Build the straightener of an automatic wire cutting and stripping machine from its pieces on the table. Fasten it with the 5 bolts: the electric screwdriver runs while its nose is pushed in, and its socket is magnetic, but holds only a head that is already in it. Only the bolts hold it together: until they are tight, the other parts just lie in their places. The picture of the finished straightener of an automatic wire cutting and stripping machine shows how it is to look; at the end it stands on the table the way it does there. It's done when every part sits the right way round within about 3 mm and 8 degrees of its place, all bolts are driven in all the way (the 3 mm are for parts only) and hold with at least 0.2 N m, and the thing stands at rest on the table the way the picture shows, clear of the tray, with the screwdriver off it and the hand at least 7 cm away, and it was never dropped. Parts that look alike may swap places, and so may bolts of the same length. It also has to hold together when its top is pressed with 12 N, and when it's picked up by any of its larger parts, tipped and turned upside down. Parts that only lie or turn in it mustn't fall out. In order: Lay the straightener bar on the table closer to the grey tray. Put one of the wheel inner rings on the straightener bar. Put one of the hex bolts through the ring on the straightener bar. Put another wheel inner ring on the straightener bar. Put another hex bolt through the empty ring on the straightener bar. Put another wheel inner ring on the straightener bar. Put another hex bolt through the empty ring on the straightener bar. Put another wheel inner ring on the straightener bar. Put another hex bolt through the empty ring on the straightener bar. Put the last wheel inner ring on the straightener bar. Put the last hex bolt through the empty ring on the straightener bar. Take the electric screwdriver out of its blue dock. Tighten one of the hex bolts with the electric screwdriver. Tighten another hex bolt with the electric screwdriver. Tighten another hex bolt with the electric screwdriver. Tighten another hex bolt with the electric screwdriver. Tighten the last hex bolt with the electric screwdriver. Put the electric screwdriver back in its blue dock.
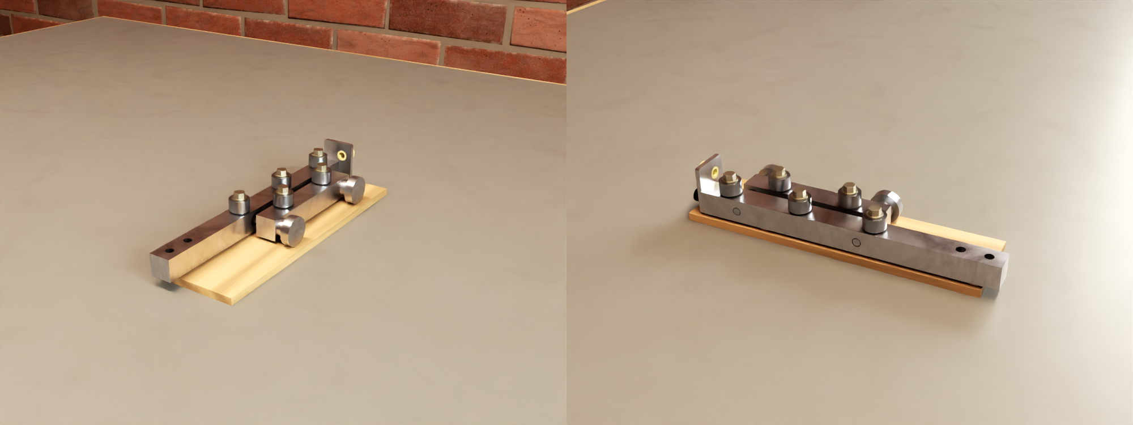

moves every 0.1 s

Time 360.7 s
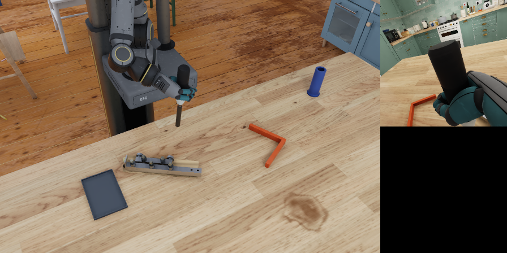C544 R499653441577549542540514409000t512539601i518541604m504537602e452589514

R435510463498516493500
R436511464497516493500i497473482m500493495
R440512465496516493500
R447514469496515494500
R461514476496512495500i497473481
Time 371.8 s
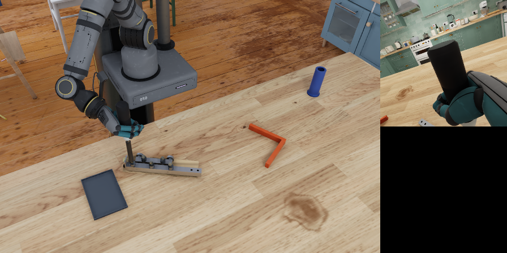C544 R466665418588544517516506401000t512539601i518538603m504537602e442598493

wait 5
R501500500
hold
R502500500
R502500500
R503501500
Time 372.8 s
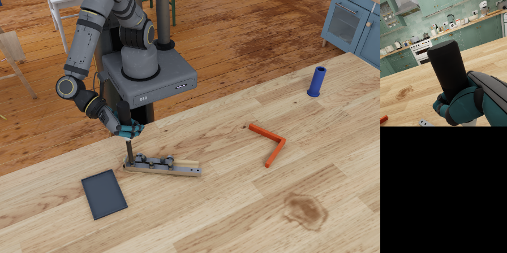C544 R466665418588544517516506401000t512539601i518538603m504537602e442598493

hold
hold
R501502500
R500503500
R500504500
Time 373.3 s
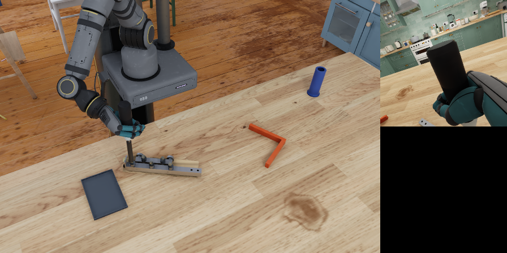C544 R466666418588544517516506401000t512539601i518538603m504537602e442598493

hold
R500503499
hold
R501503499
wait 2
R501501500
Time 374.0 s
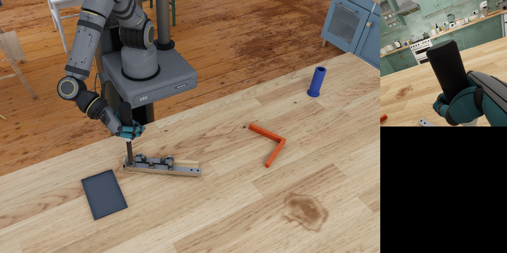C544 R466666418588545517516506401000t512539601i518538603m504537602e442598493

R500500500
hold
hold
Rt509522488
hold
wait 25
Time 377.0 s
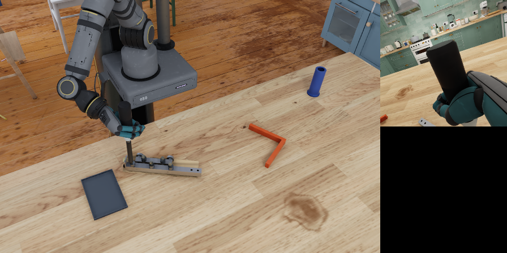C544 R466666418588545517516506401000t512539601i518538603m504537602e442598493

hold
hold
hold
hold
R501501499
R501500499
R501499499
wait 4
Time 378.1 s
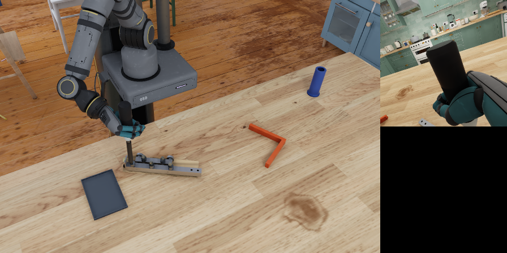C544 R467666418588544517516506401000t512539601i518538603m504537602e442598493

hold
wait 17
R500500500
R500498500
R500497500
hold
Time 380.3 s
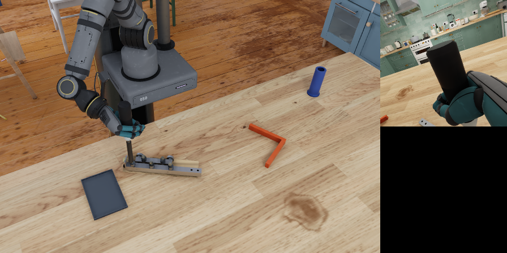C544 R466666418588544517516507401000t512539601i518538603m504537602e442598493

R500497499
hold
hold
hold
hold
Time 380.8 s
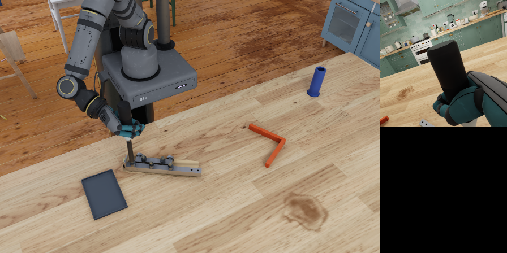C544 R466665418588544517516506401000t512539601i518538603m504537602e442598493

R500499500
hold
hold
hold
hold
hold
hold
hold
Rt510523488
hold
hold
hold
hold
hold
Rt510523487
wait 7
R501499500
hold
R502498501
R502498501
hold
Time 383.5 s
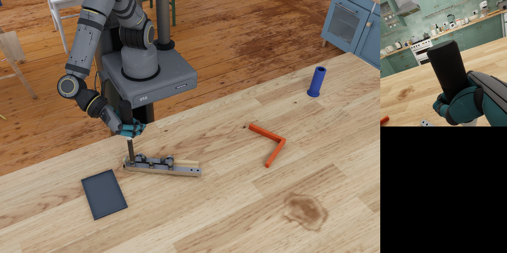C544 R467665418588544517516506401000t512539601i518538603m504537602e442597494

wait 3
R500500500
R500501500
hold
R500501499
R500501499
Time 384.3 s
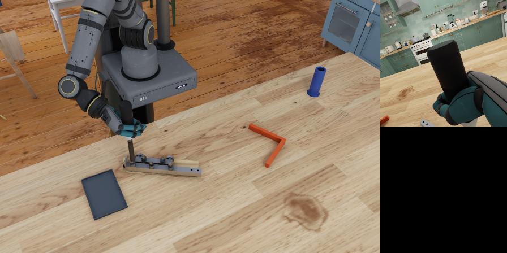C544 R467665418588544517516506401000t512539601i518538603m504537602e443597494

hold
R500499500
hold
hold
hold
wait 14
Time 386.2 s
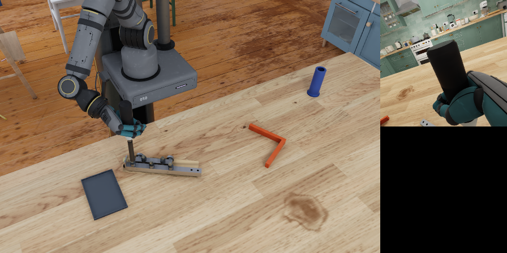C544 R467665418588544517516506401000t512539601i518538603m504537602e443597494

hold
hold
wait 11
R500497500
R500493500
R502489502
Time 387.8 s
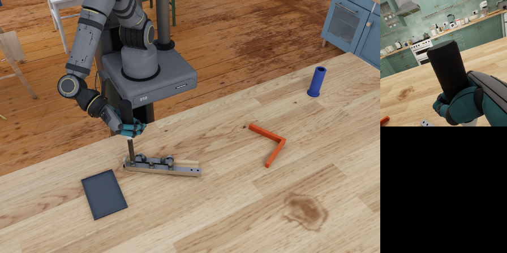C544 R467665418588544517516506401000t512539601i518538603m504537602e443597494

R505487505500500499500
R507490508
R508495510500500498500
R506499508
R504500505
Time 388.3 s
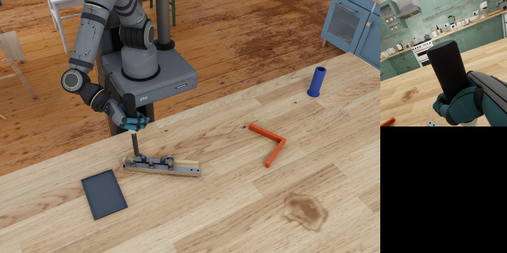C544 R470662421589542517516506401000t512539601i518538603m504537602e444595497

hold
hold
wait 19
R498500498
R497501497
R495501496t511523487
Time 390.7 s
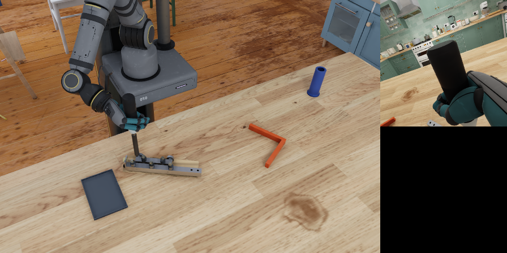C544 R470662421589542517516506401000t512539601i518538603m504537602e444595497

R495501495
R495502495
R495502495
R495502495
R495502496
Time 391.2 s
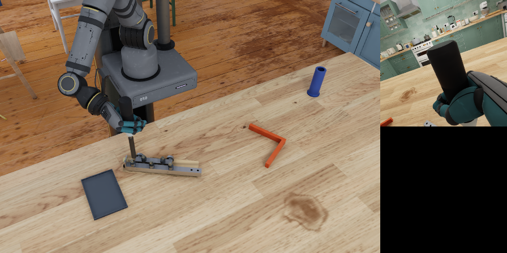C544 R467663419589542517516506401000t512539601i518538603m504537602e443596495

R495503496
R496503497
R497502497
R498502498
hold
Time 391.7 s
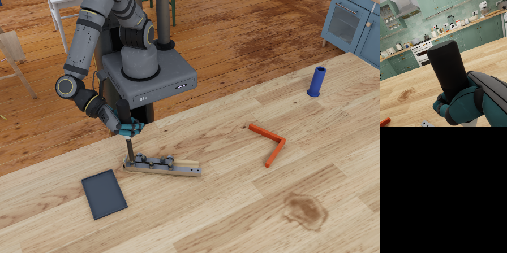C544 R466664418589542517516506401000t512539601i518538603m504537602e442598493

R499502499
hold
R500501500
hold
R500501500
hold
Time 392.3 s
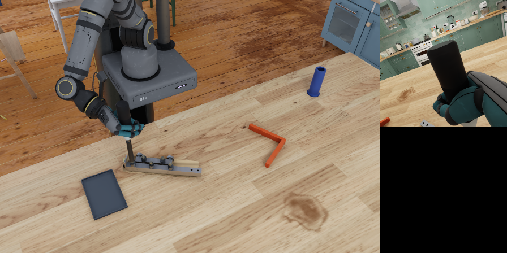C544 R466665418589542517516506401000t512539601i518538603m504537602e442598493

R500501499
R500499500
hold
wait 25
R501500500
hold
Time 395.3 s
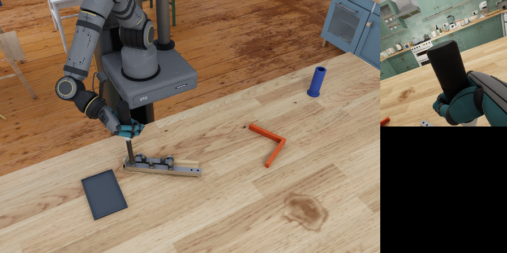C544 R466665418589542517516506401000t512539601i518538603m504537602e442598493

hold
R501500499
R502500499
hold
R501501500
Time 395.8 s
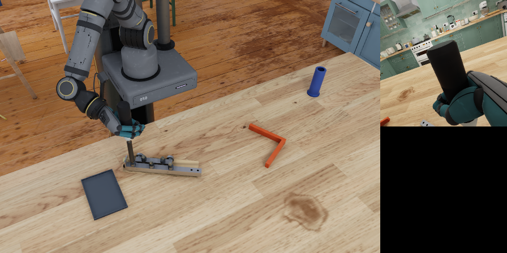C544 R467665418589542517516506401000t512539601i518538603m504537602e442598493

R500501500
R500502500
hold
R500501500
R500502500
hold
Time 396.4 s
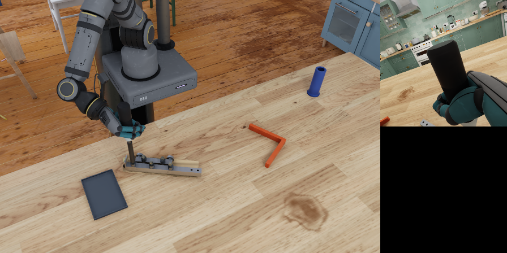C544 R467666418589542517516506401000t512539601i518538603m504537602e442598492

R500502499
R500502499
Rt511523486
R500501500
R500500500
Rt511523487
R501500500
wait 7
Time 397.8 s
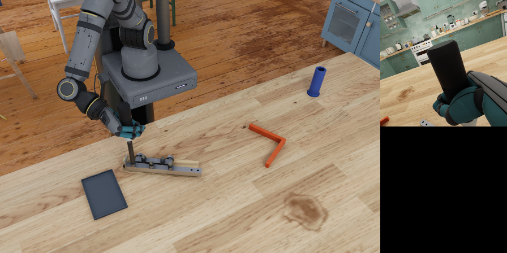C544 R467666418589542517516506401000t512539601i518538603m504537602e442598492

hold
hold
hold
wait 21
R500500500
R500497500
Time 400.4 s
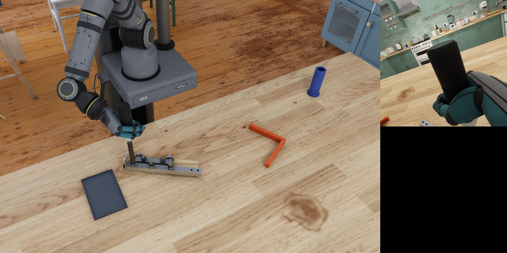C544 R467666418589542517516506401000t512539601i518538603m504537602e442598492

R500495500
hold
hold
hold
hold
hold
hold
R500499500
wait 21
R500498499
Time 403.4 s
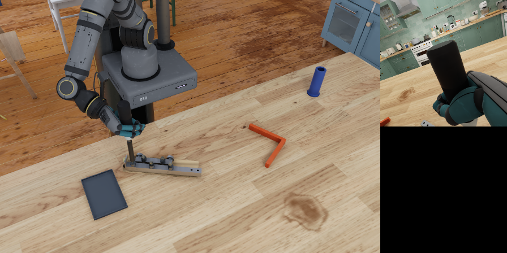C544 R467665418589542517516506401000t512539601i518538603m504537602e442598493

hold
R501498499
hold
hold
R500500500
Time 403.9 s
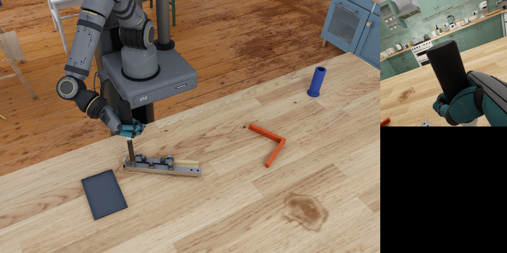C544 R467665418589542517516506401000t512539601i518538603m504537602e442598493

hold
R500501500
R500501500
R500501500
R500501500
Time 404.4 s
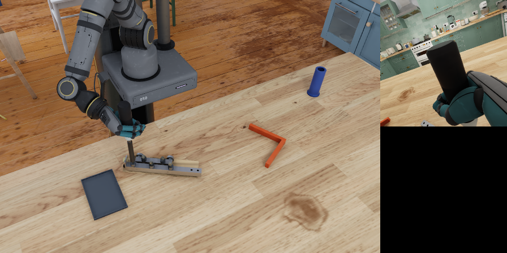C544 R467665418589542517516506401000t512539601i518538603m504537602e442598493

R500501500
R500501500
R500501500
hold
hold
R500500499
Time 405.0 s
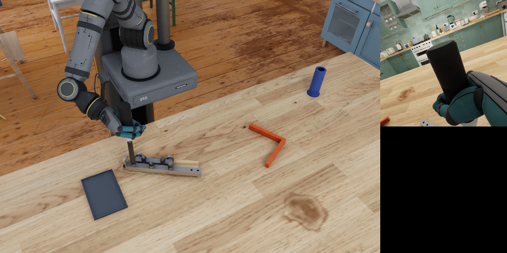C544 R467666418589542517516506401000t512539601i518538603m504537602e442598492

hold
hold
R500501500i497473480
R500499500
hold
Ri497473480
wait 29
R500498500
hold
hold
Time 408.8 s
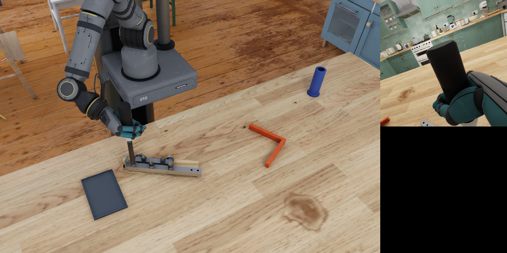C544 R467666418589542517516506401000t512539601i518539603m504537602e442598492

hold
hold
hold
R500500500
hold
R500501500
hold
hold
R500499500
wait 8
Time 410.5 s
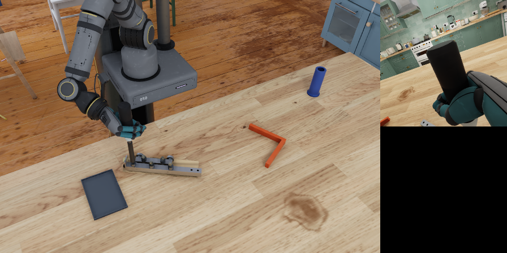C544 R467666418589542517516506401000t512539601i518539603m504537602e442598492

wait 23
R500500499
hold
R500501499
R500502500
R500503500
hold
R500503500
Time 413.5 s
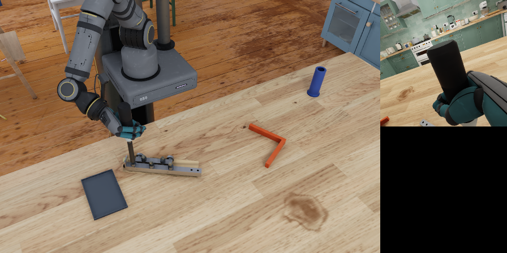C544 R467666418589542517516506401000t512539601i518539603m504537602e442598492

R500503500
hold
hold
R501503500
hold
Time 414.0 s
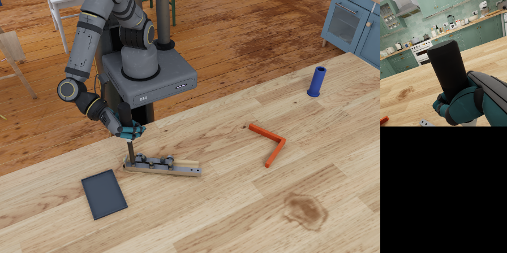C544 R467667418589542517516506401000t512539601i518539603m504537602e442598492

hold
R501503499
hold
R500503499
R500503500
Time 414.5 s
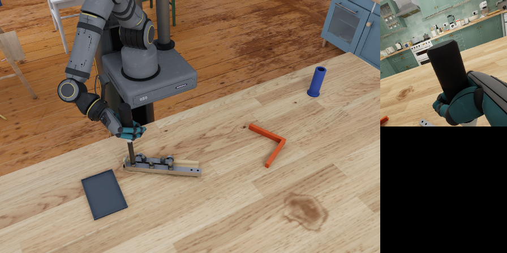C544 R467667418589543517516506401000t512539601i518539603m504537602e442599492

Ri497472479
R500503500
hold
R500503500
R501504500
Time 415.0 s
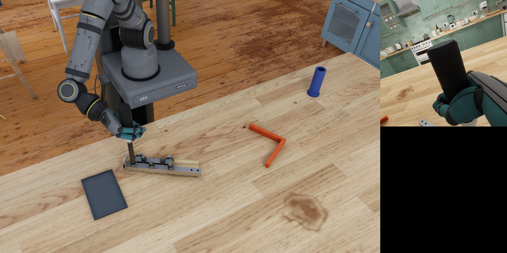C544 R467667418589543517516506401000t512539601i518539603m504537602e442599492

Rt510523487
hold
R500503499
R500503499
R500504499
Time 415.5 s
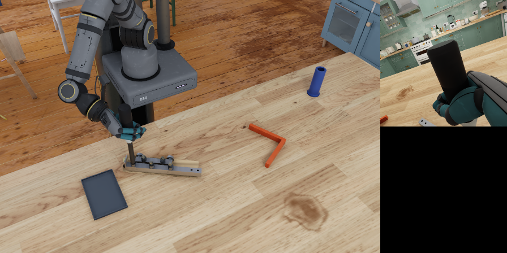C544 R467668418589543517516506401000t512539601i518539603m504537602e442599492

hold
hold
R500503500
hold
R500503500
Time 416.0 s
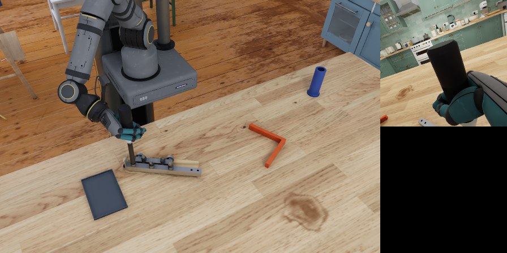C544 R467668418589543517516506401000t512539601i518539603m504537602e442599491

R501504500
hold
R501504500
hold
R500504499
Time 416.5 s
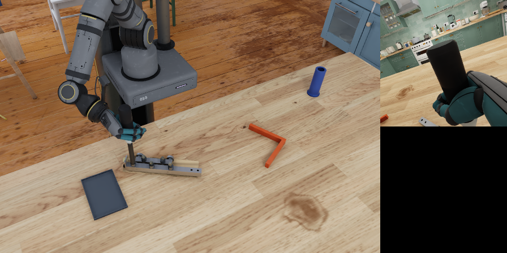C544 R467669418589543517516506401000t512539601i518539603m504537602e441599491

hold
hold
R500504500
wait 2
R501502500
R501500500
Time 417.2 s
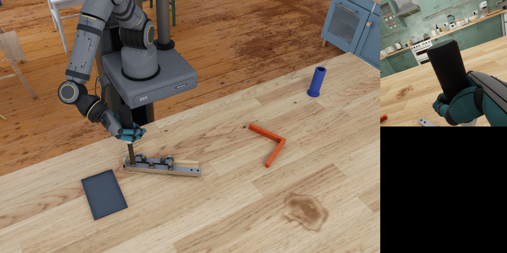C544 R467669418589543517516506401000t512539601i518539603m504537602e441599491

R501498499
R501497499
R500496499
R500495500
R500494500
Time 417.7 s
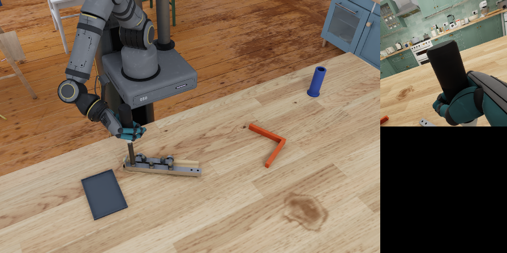C544 R467668418589542517516506401000t512539601i518539603m504537602e442599492

R500493500
R500494500
hold
hold
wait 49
R502496501
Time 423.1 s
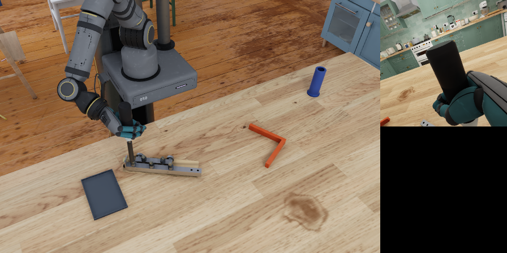C544 R467666418589542517516506401000t512539601i518539603m504537602e442598492

R504492502499500500500
R511490506
R517492510499500499500
R519496512499500498500
R516500510
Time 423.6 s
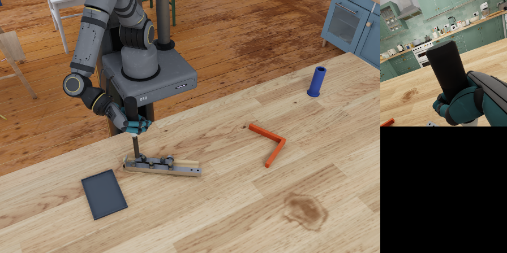C544 R471663420590541516516505401000t512539601i518539603m504537602e444596496

R510502506
hold
hold
hold
hold
hold
hold
hold
hold
hold
hold
hold
hold
hold
hold
hold
Rt510522488
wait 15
R501499500
R501499501
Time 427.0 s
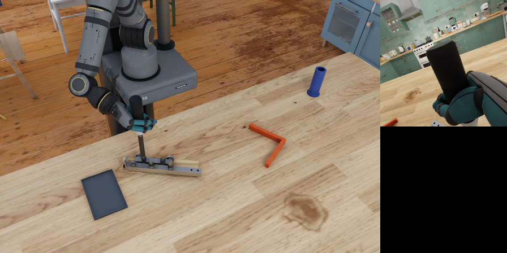C544 R474664422590540516516504401000t512539601i518539603m504537602e444595497

R501500501
hold
R501501500
hold
R500501500
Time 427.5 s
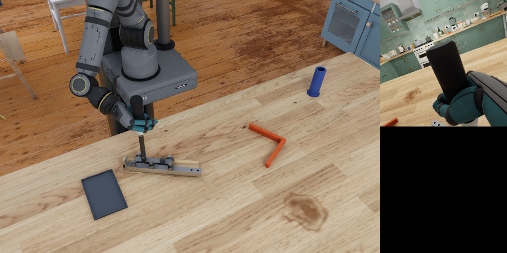C544 R474664422590540516516504401000t512539601i518539603m504537602e444595497

hold
R500501500
R500499499
hold
hold
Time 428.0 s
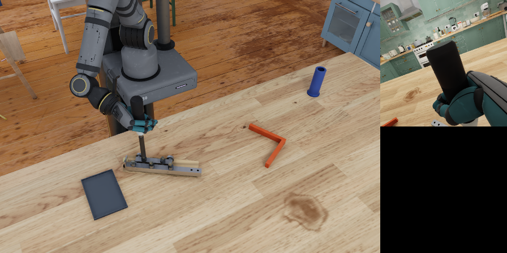C544 R474665422590540516516504401000t512539601i518539603m504537602e444596496

hold
R500499500
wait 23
R500500500
hold
R500500501t509522488
R500500501
R500500501
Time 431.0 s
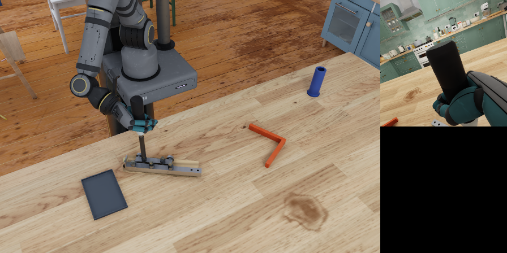C544 R475665423590540516516504401000t512539601i518539603m504537602e444595497

R500501500
R500502500
hold
R500501500
R500501500
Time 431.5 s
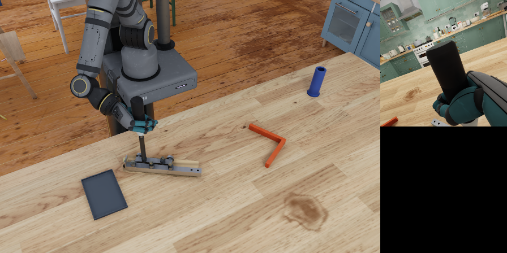C544 R475666423590540516516504401000t512539601i518539603m504537602e444596496

hold
R500501499
hold
hold
hold
R500499500
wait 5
